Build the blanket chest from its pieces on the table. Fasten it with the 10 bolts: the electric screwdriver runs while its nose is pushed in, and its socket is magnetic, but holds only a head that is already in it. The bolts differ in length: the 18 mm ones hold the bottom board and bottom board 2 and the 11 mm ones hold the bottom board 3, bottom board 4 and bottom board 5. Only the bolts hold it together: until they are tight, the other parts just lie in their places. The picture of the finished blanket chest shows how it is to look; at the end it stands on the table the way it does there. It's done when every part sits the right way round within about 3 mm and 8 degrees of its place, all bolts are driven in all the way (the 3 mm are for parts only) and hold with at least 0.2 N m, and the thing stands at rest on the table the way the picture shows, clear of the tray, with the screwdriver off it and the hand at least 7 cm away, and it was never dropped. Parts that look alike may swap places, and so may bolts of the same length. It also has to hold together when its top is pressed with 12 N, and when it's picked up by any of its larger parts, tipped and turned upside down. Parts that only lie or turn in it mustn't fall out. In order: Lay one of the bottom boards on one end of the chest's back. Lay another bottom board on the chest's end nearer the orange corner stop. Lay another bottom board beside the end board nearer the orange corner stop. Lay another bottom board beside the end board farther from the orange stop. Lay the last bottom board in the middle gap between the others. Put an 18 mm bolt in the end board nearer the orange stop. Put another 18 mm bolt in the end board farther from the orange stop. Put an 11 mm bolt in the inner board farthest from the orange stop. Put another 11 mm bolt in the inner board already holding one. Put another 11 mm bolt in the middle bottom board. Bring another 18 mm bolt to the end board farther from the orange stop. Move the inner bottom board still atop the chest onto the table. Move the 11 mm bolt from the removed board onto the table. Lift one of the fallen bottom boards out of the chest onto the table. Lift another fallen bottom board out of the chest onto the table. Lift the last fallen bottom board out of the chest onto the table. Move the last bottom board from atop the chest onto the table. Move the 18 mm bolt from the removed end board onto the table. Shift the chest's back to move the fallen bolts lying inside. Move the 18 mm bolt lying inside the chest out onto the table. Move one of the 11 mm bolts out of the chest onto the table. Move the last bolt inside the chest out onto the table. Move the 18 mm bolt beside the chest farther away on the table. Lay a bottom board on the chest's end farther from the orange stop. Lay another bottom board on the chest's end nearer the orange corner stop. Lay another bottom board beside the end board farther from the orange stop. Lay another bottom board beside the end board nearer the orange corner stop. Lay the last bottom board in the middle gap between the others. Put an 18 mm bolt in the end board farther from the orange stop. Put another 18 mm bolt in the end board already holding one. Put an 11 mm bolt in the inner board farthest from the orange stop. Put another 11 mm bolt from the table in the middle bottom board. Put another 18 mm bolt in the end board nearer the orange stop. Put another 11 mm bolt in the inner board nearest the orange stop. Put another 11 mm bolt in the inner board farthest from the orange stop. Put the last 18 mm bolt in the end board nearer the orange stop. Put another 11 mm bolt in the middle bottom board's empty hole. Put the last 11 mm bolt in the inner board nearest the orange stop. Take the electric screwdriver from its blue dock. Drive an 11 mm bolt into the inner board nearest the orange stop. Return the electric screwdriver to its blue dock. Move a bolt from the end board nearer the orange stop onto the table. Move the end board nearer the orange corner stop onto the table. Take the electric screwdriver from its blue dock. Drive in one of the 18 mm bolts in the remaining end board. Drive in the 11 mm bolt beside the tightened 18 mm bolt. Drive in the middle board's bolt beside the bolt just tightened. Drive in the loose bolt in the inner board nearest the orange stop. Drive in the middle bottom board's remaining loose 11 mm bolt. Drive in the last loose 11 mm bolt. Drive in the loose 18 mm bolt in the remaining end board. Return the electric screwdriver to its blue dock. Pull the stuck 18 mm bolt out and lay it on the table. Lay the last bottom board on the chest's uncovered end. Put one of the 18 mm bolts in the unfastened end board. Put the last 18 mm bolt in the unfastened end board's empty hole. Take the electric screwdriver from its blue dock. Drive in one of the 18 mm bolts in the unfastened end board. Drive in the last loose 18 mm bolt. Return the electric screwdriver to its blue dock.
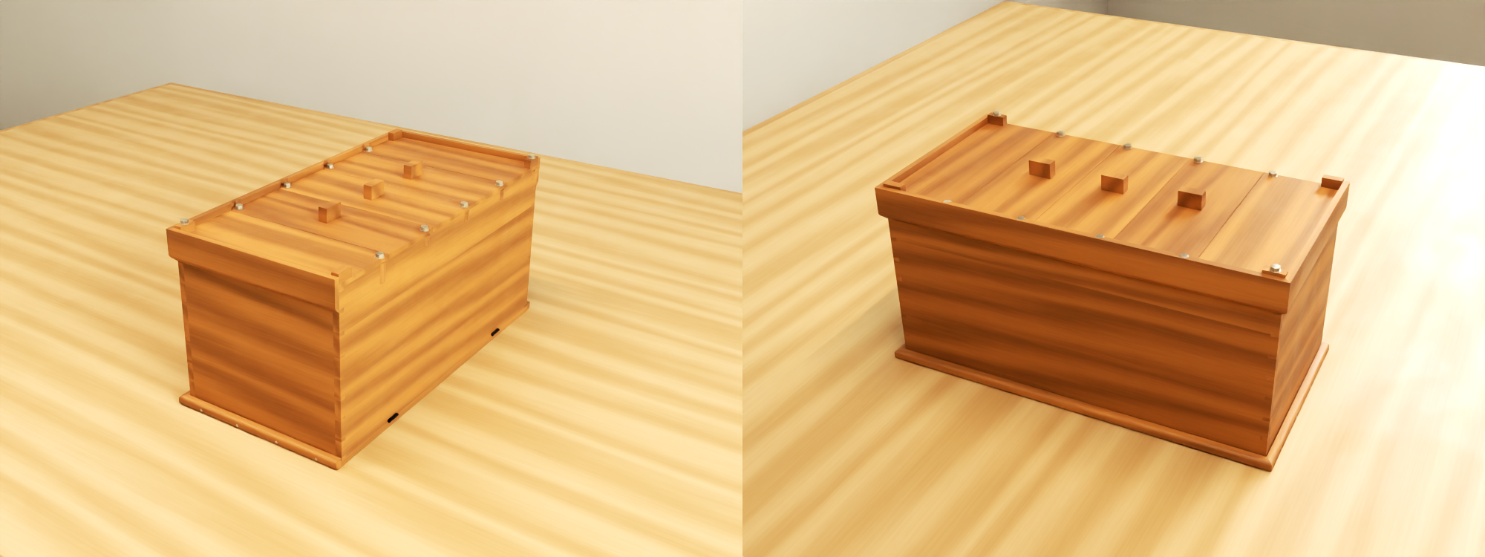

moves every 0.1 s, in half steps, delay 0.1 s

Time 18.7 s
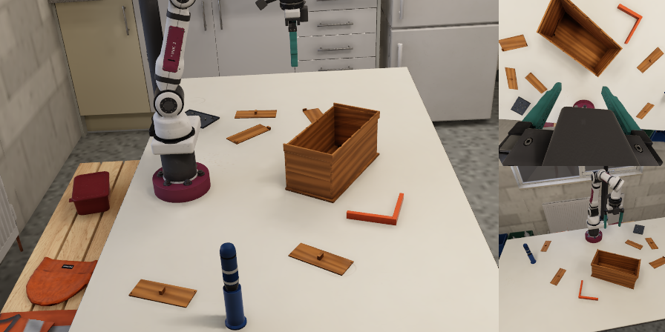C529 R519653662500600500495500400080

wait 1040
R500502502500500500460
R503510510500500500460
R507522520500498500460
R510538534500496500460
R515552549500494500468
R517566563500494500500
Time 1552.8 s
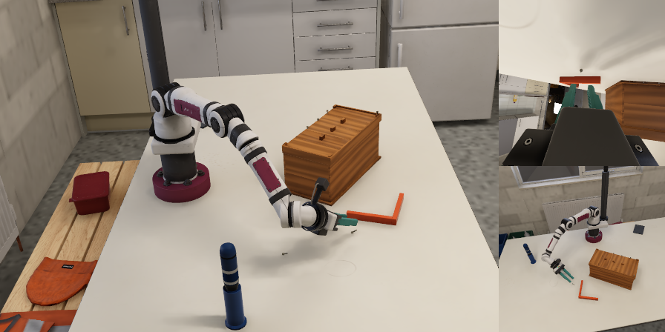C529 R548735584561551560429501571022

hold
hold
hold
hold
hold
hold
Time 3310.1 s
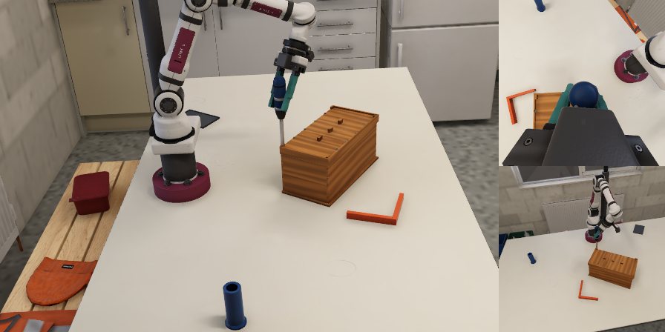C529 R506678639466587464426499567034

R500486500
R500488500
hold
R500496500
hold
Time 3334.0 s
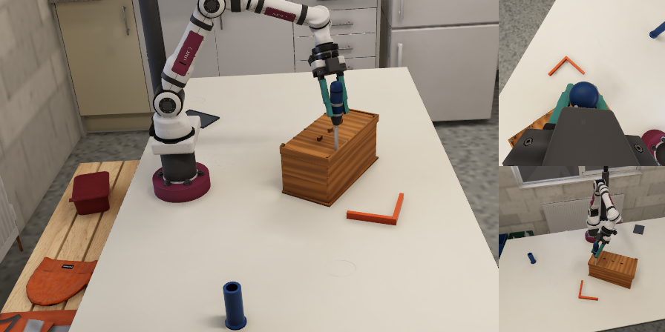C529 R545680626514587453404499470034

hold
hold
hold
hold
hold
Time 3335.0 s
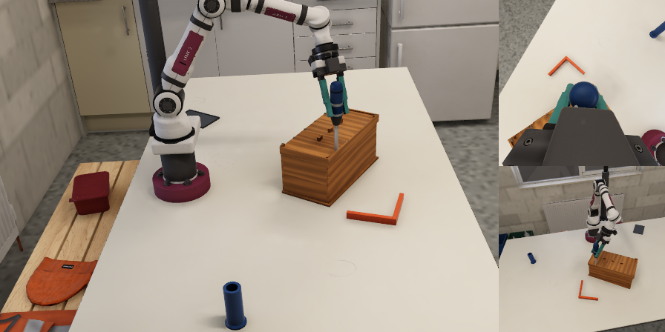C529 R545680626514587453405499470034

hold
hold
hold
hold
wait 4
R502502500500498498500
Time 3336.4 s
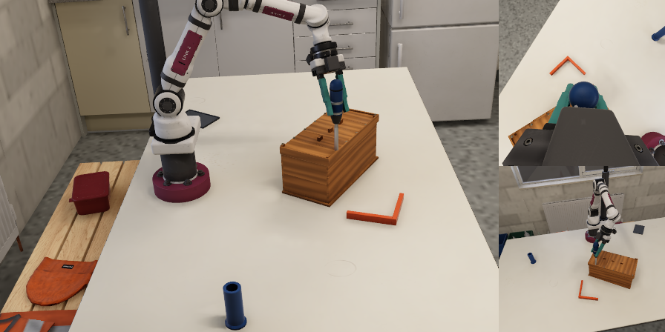C529 R545678626516587454406500467034

hold
hold
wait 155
R498494498
R496488494500500502500
R489476481502498502500
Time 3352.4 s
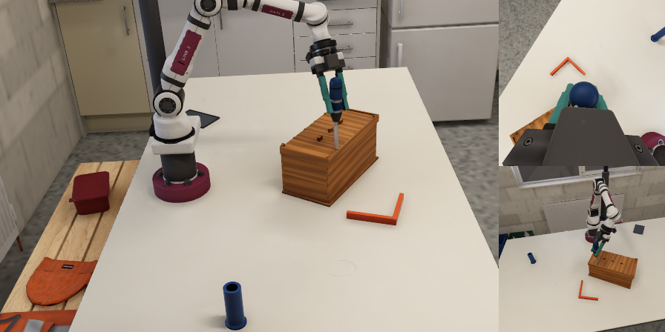C529 R545677626516587454406500467034

R480466463502498502500
R467462444504498504500
R458462426504498504500
R449468417504498504500
R445472417504498504500
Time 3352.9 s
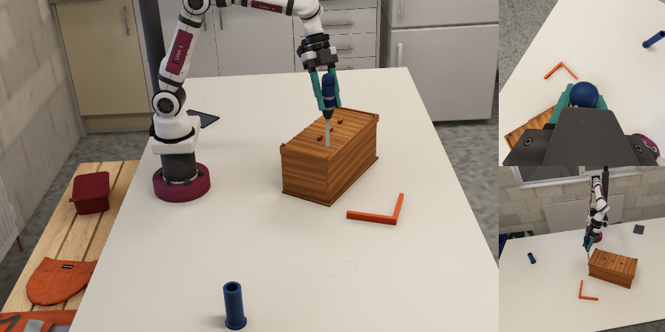C529 R536668610515589458407499464034

R443480415
R443490409502498502500
R443502405502498502500
R445506401502498502500
R444512399500498500500
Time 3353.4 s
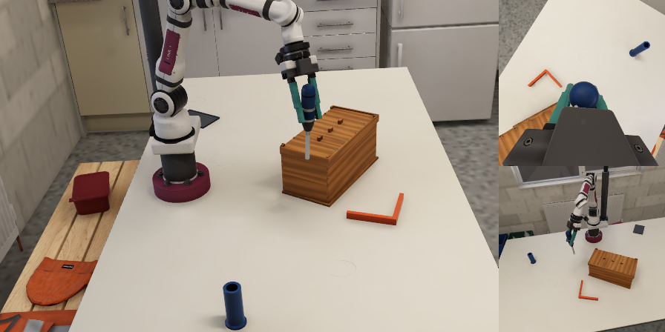C529 R523666589515591461407499462034

R442514395500498500500
R442518395498498500500
R444520399498498500500
R447522403498498500500
R447522405498498500500
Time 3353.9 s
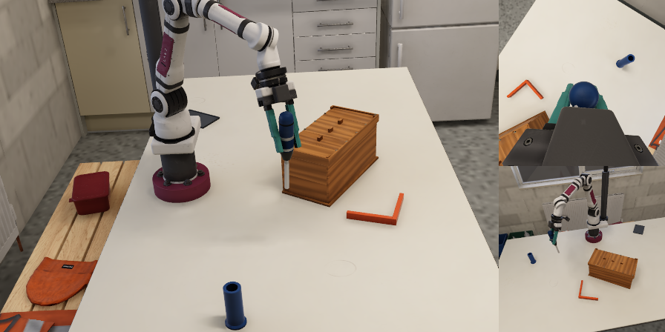C529 R509671562517591463408500460034

R447522405498498500500
R445526405498498498500
R445526403496498498500
R443522403496498498500
R445520403494498498500
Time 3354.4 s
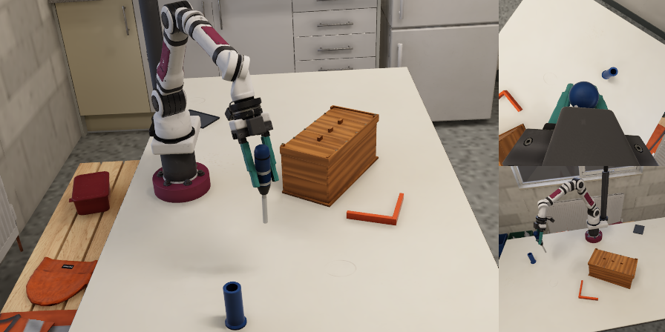C529 R495677538519591462409501458034

R445520401494498498500
R447520403494496498500
R447520405492496498500
R453522416490498499500
R462524436492498500500
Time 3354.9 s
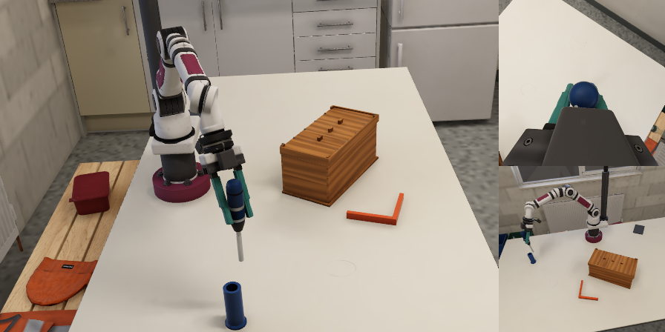C529 R481683513522589459411501455034

R476520459494498500500
R485516477
R493510490
hold
hold
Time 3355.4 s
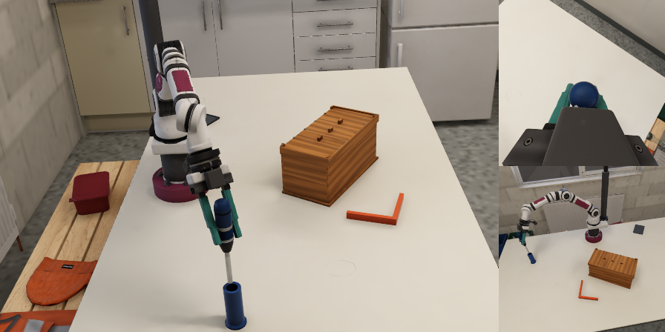C529 R476687505522587457411500454034

hold
hold
hold
hold
hold
hold
hold
R500498500
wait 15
R500502502
R500508502
R500516504498500498500
R500526504
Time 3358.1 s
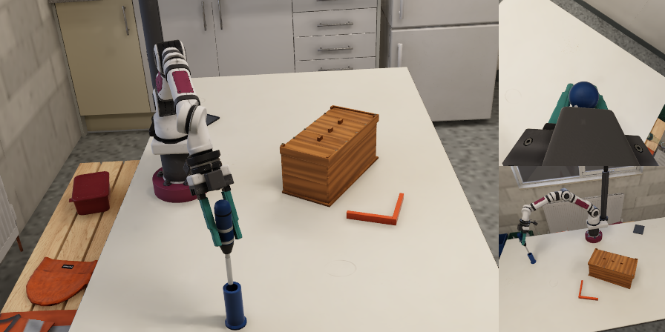C529 R476689505522587456411499454034

R502536504
R502550502
R500562500
R498568500
R498568500
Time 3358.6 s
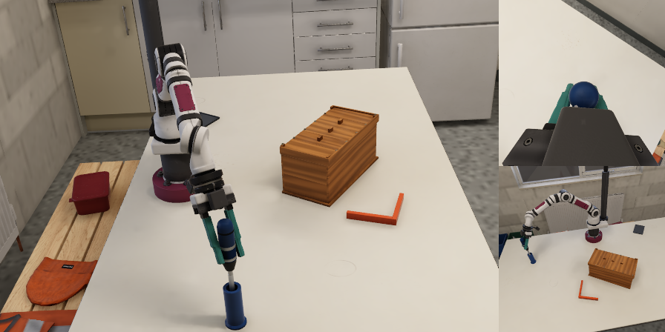C529 R476701505523587456411500454034

R500558502
R498542502
R500528502
R500516500
R500508500
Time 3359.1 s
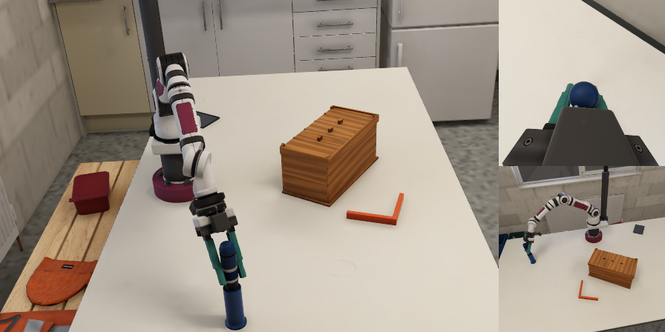C529 R476714506523587456411500454034

hold
hold
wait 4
R500502500500500502526
hold
R500500500500500500500
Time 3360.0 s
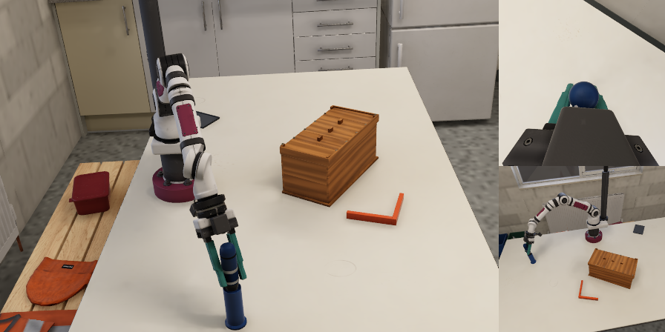C529 R476714506522587456411500454034

hold
hold
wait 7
R498496504
R496486508
R491470515
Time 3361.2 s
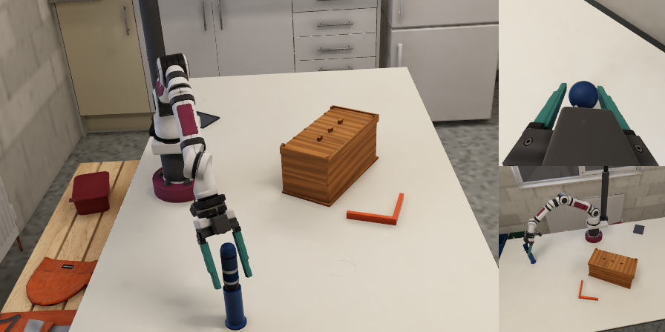C529 R476714506522587456411500454060

R485450523
R484440529
R484436533
R488446531
R491462523
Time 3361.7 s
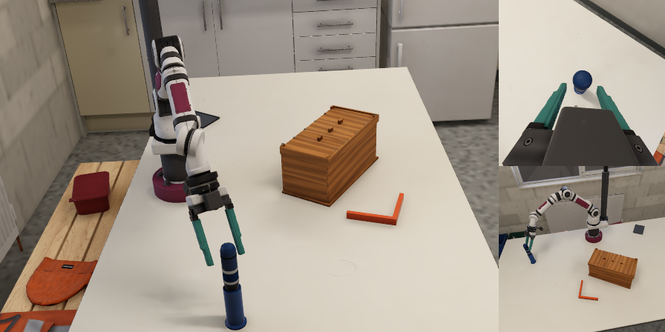C529 R473702512523586455411500454060

R495478512
hold
R500498502
hold
hold
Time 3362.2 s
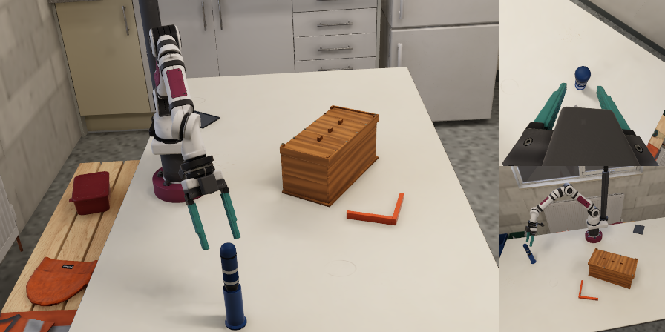C529 R471696515523587456411500454060

hold
hold
hold
hold
hold
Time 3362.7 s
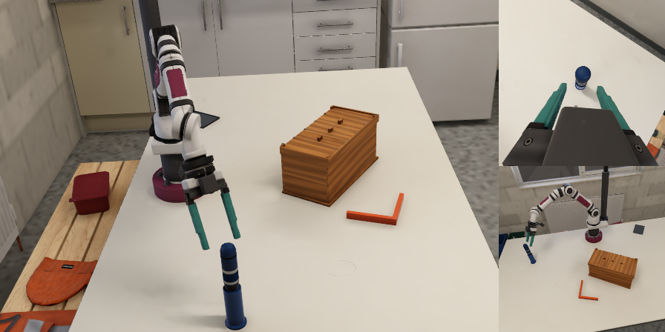C529 R471696515523587456411500454060

hold
hold
hold
hold
hold
